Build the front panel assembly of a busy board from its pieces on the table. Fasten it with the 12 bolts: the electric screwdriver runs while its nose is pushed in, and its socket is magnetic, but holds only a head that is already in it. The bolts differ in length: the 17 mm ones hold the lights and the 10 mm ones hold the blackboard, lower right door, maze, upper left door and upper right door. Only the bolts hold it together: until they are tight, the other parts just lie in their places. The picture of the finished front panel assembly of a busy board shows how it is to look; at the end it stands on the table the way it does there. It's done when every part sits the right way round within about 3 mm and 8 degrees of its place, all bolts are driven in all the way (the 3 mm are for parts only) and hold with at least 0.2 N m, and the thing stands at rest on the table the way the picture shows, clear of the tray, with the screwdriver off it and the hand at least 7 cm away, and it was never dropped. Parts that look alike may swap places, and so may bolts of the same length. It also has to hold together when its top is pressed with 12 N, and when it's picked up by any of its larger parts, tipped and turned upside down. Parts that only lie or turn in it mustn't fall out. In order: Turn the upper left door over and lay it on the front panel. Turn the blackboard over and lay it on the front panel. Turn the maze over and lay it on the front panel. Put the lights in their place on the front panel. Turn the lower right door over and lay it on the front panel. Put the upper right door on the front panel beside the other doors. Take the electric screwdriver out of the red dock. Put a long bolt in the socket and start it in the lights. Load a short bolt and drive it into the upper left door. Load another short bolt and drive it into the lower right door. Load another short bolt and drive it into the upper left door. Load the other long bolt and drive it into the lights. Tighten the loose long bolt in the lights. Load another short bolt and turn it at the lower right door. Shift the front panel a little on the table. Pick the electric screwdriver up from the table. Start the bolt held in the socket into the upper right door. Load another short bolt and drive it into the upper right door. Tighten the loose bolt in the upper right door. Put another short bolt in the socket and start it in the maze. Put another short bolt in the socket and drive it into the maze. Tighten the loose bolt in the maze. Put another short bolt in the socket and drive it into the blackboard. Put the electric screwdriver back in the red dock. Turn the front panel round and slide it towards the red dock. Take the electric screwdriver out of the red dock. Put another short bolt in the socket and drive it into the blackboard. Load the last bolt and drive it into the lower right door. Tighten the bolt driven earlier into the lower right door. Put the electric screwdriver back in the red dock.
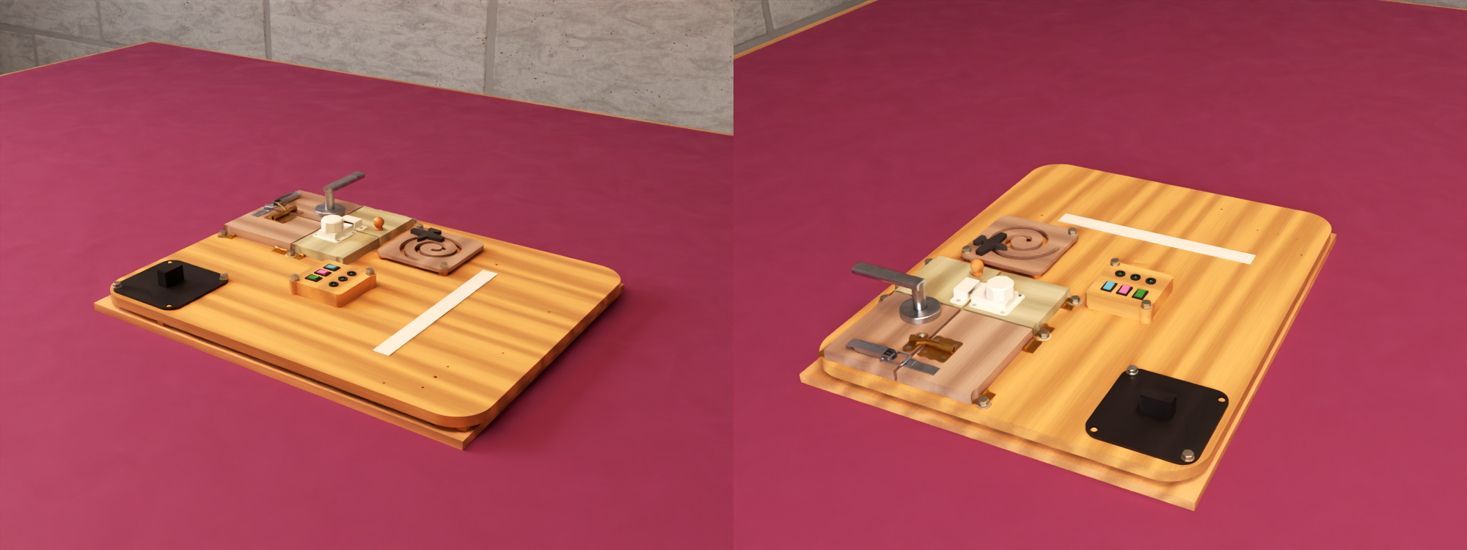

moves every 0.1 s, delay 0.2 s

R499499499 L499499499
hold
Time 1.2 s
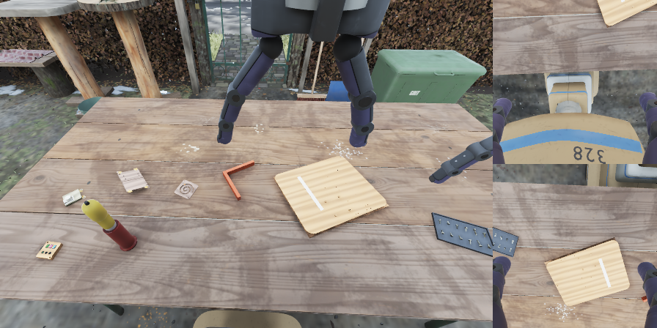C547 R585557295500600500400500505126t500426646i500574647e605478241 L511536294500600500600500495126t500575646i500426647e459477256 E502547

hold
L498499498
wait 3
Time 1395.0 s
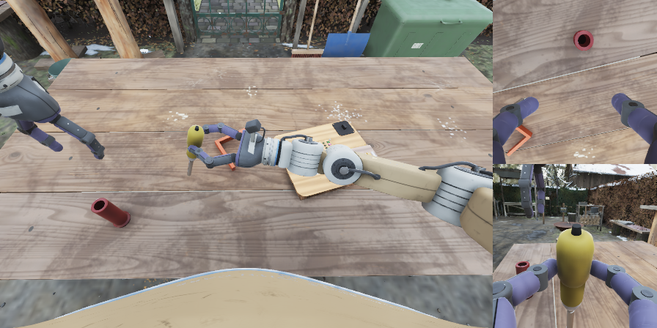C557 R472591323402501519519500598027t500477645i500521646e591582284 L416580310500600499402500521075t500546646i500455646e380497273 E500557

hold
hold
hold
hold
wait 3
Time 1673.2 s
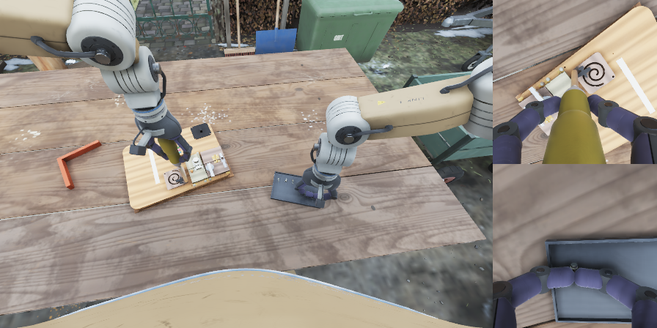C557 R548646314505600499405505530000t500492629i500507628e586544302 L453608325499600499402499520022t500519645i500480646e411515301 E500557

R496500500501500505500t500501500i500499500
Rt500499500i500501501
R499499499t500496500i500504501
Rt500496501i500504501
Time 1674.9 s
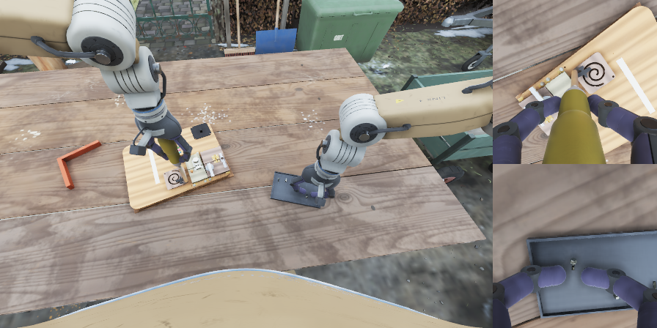C557 R544643315494600502405494531013t500484630i500513630e592544300 L453608325499600499402499520022t500519645i500480646e411515301 E500557

R500498499
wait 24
R500501498501499500500
R499503497501497500500
R499503498500496500500
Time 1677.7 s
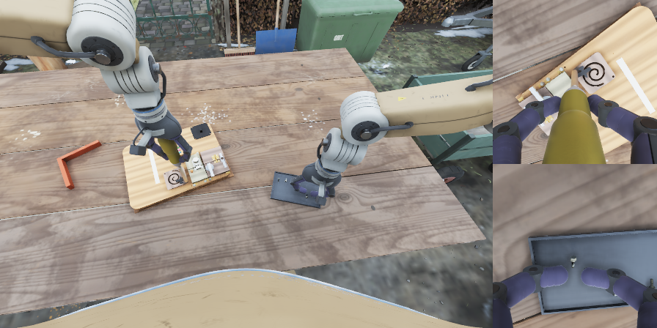C557 R544642315494600502405494531012t500485630i500513630e592543300 L453608325499600499402499520022t500519645i500480646e411515301 E500557

R499503499500495500500
R499502499
R499502498
R500502498
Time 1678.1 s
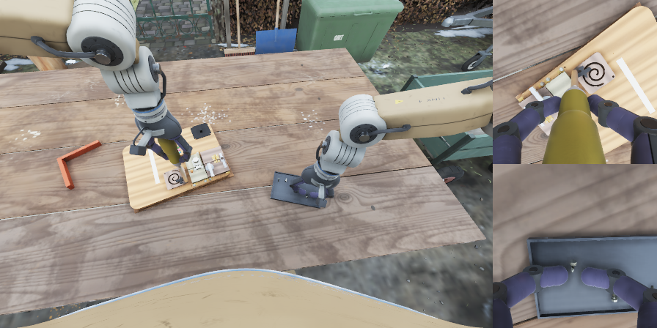C557 R544644315494600502404494526012t500485630i500514630e592544300 L453608325499600499402499520022t500519645i500480646e411515301 E500557

R500501499
R500501500
R500501499
R500499499
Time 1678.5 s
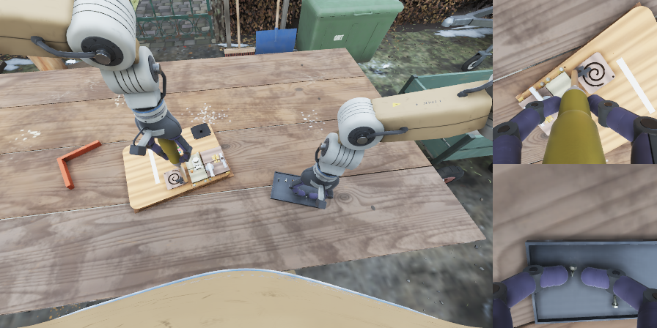C557 R544645314494600502403494524012t500485630i500514630e591545300 L453608325499600499402499520022t500519645i500480646e411515301 E500557

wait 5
Rt500499500
Rt500500501i500499500
Rt500501499i500498499
R500501499t500503499i500495498
R499502499
R499501498
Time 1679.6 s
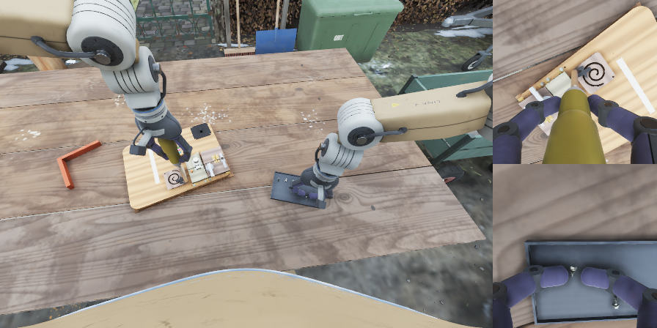C557 R544646314494600502403494524011t500486630i500513630e591545300 L453608325499600499402499520022t500519645i500480646e411515301 E500557

Rt500501500i500498499
R500501499t500501500
Rt500500501i500499500
Rt500501501i500499500
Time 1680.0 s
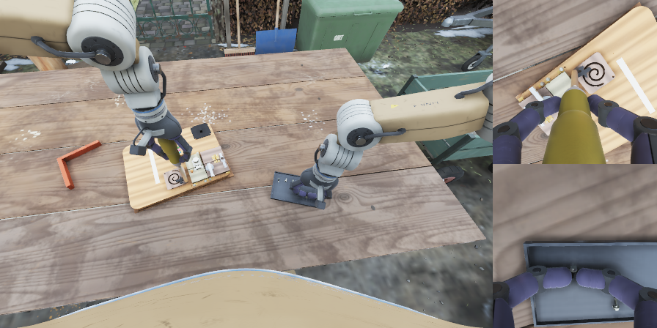C557 R544646314494600502403494524003t500489628i500509628e591546300 L453608325499600499402499520022t500519645i500480646e411515301 E500557

Ri500498500
hold
Rt500501501i500498500
hold
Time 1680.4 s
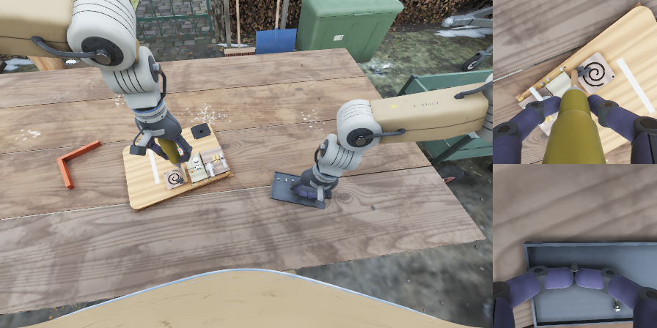C557 R544647314494600502403494524001t500491627i500508628e591546300 L453608325499600499402499520022t500519645i500480646e411515301 E500557

hold
Rt500501501i500498499
Ri500497499
R499498498t500502500i500495498
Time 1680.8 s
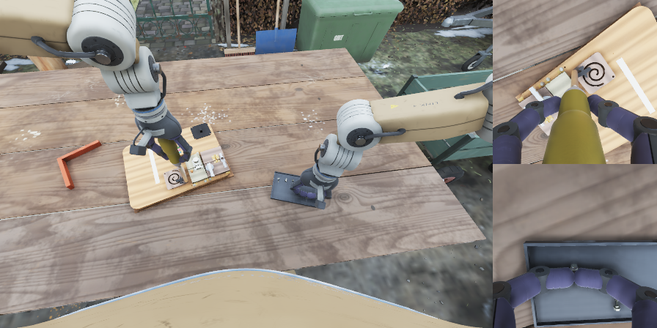C557 R544647314494600502403494524000t500492627i500507628e591546300 L453608325499600499402499520022t500519645i500480646e411515301 E500557

R499496498t500503500
R500493499i500495497
R500489499t500504498i500494497
R500487499t500504498
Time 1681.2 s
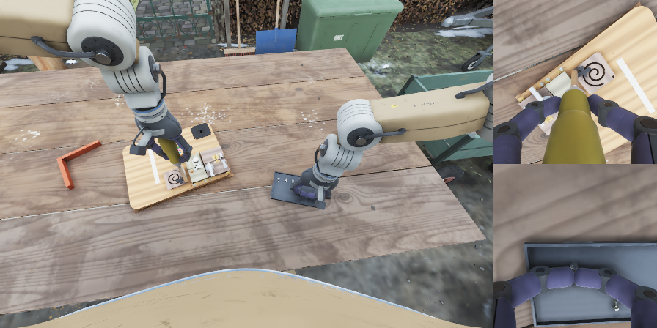C557 R544646314494600502403494524000t500492628i500506629e591546300 L453608325499600499402499520022t500519645i500480646e411515301 E500557

R500487499
R500490500
hold
hold
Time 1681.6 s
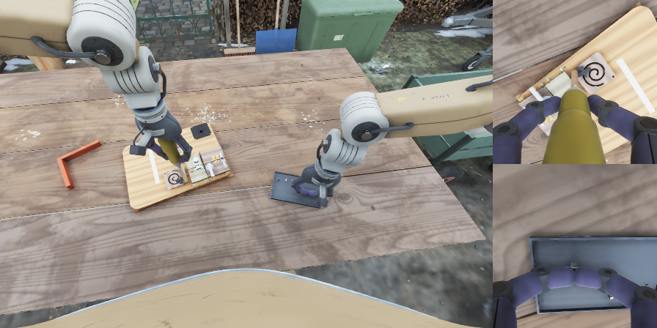C557 R544642314494600502403493524000t500492629i500506629e592543300 L453608325499600499402499520022t500519645i500480646e411515301 E500557

hold
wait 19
Ri500494497
hold
hold
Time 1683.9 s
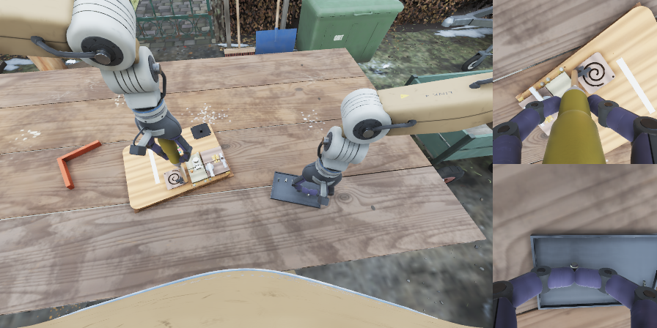C557 R544641314494600502403493524000t500492629i500506629e592542300 L453608325499600499402499520022t500519645i500480646e411515301 E500557

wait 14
Rt500504497
hold
hold
hold
hold
hold
hold
hold
Lt500471485
hold
hold
R500497499 L500498499
R499491499 L500496499500500500500
R499485499500504500500 L500493499
R497480500499511500500 L500485498
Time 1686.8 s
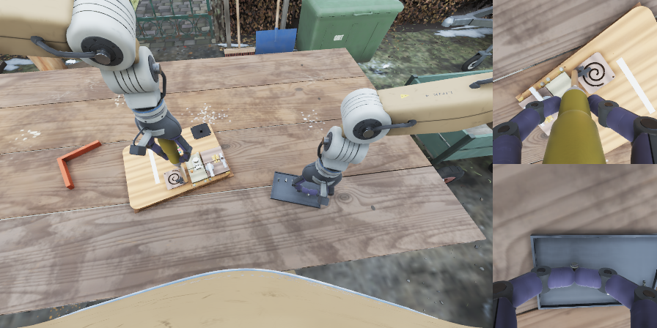C557 R544640314494600502403494524000t500492629i500506630e592542300 L453607325499600499402499520022t500519645i500481646e411515301 E500557

R495479502497520500500 L500479497
R493482504496530501500 L501477497
R492487505495538501500e494497502 L503480496
R490490505495541501500 L504486494
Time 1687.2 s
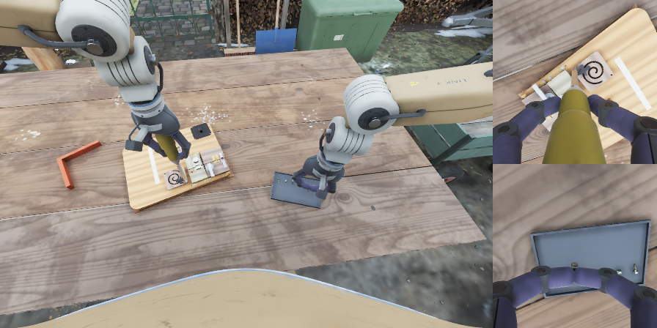C557 R542633315494600501409494540000t500492629i500506630e592538300 L453603324499600499402499520022t500519645i500481646e410512300 E500557

R489491504495541501500 L504490494e506490497
R488493502494537502500 L504492493
R487494500494530504500 L505492493e506491498
R484495497496520507500 L505493493
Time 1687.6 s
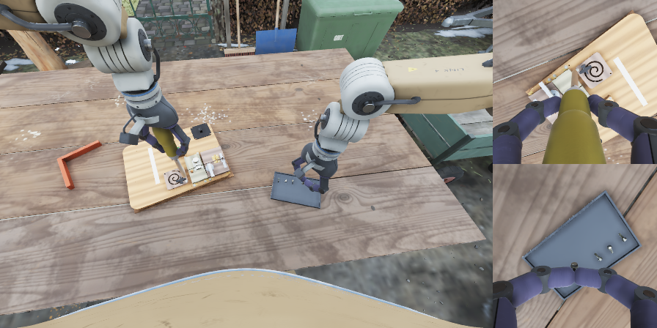C557 R539629317492600498446497584000t500492629i500506630e590538301 L454597323499600499402499520022t500519645i500481646e411507298 E500557

R483496495497513510500 L505493494
R482496493498509511500 L505493493
R482496493498507511500 L505492493
R482497493498506511500 L504493493
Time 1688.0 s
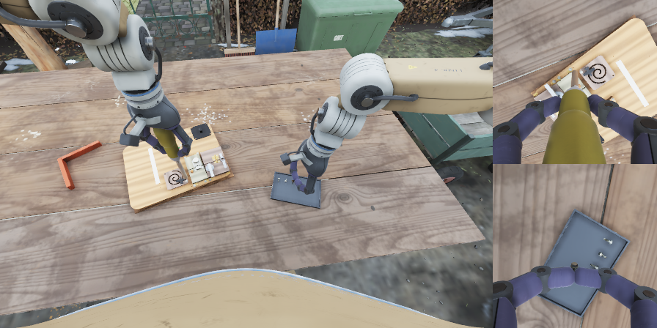C557 R532628316482598495477501597000t500492629i500506630e591541301 L456595320499600499402499520022t500519645i500481646e412505297 E500557

R482497494498506512500 L505493493
R483497493499506512500 L505493493
R483496493499506512500 L505493493
R484497493499505512500 L504493493
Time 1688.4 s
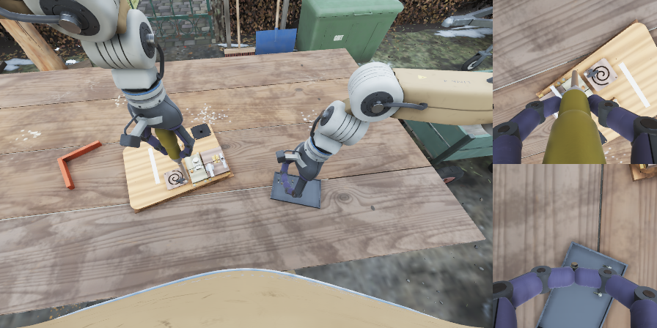C557 R523627314465594495487501599000t500492629i500506630e596546298 L458593318499600499402499520022t500519645i500481646e413503297 E500557

R484497494500505511500 L504493494
R484497493500505512500e510512493 L505493494
R484497493500505512500 L505493493
R484498493500505512500 L505492493
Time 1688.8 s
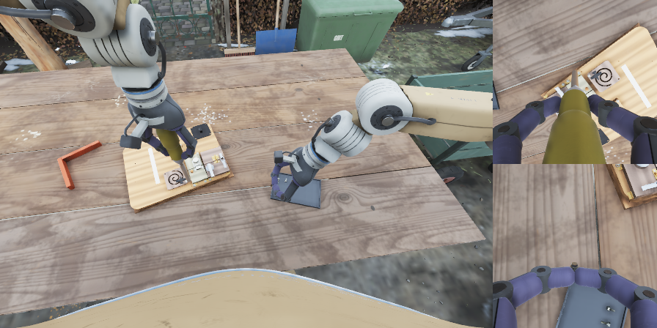C557 R515626312450586497495500600000t500492629i500506630e600552295 L460590315499600499402499520022t500519645i500481646e414502296 E500557

R485498494500505512500t500505497 L504492493
R486498494500504512500 L504493493
R486498494501504512500 L504493493
R485498494501504512500 L504493493
